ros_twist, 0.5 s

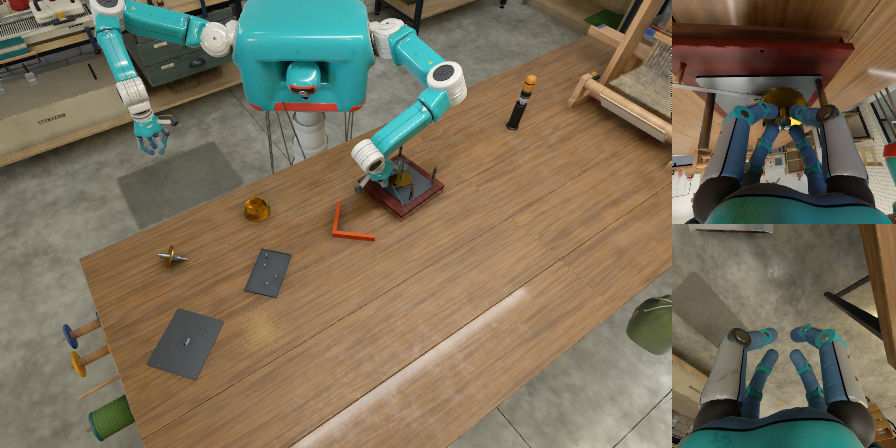R 314 -469 889, 0 1 -100, 72 -69 0, 24, tips 0 -19 123, 19 0 123, 0 19 123, -19 0 123. L 388 264 860, -49 33 -81, -8 -94 -33, 22, tips 0 17 123, 18 0 123, 0 -18 123, -17 0 124. Base. Camera 1362 115 1845, -62 0 -79, -1 100 0

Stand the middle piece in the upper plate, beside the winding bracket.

right_twist: {linear: {x: 0.000, y: 0.000, z: 0.000}, angular: {x: 0.00, y: 0.00, z: 0.00}}
right_gripper: {position: 0.024}
right_thumb: {thumb_x: 0.000, thumb_y: 0.000, thumb_z: 0.000}
right_index: {index_x: 0.000, index_y: 0.000, index_z: 0.000}
right_middle: {middle_x: 0.000, middle_y: 0.000, middle_z: 0.000}
right_ring: {ring_x: 0.000, ring_y: 0.000, ring_z: 0.000}
left_twist: {linear: {x: 0.000, y: 0.000, z: 0.000}, angular: {x: 0.00, y: 0.00, z: 0.00}}
left_gripper: {position: 0.000}
left_thumb: {thumb_x: 0.000, thumb_y: -0.012, thumb_z: -0.003}
left_index: {index_x: -0.013, index_y: 0.000, index_z: -0.006}
left_middle: {middle_x: 0.000, middle_y: 0.015, middle_z: -0.007}
left_ring: {ring_x: 0.016, ring_y: 0.000, ring_z: -0.006}
cmd_vel: {linear: {x: 0.000, y: 0.000}, angular: {z: 0.000}}
